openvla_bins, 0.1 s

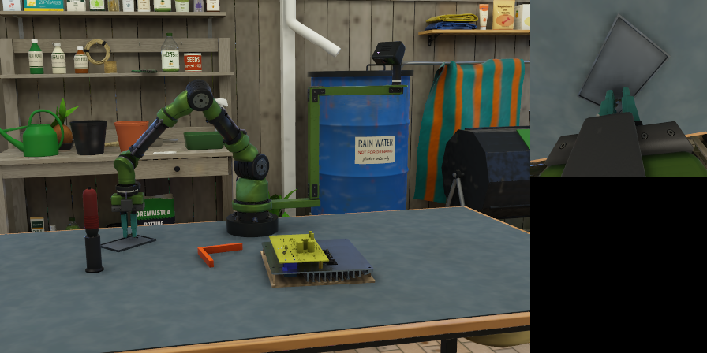R -419 174 1837, 1 98 18, -99 3 -10, 16. Camera 510, -1 -98 -17

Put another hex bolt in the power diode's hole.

128 128 127 128 141 130 35
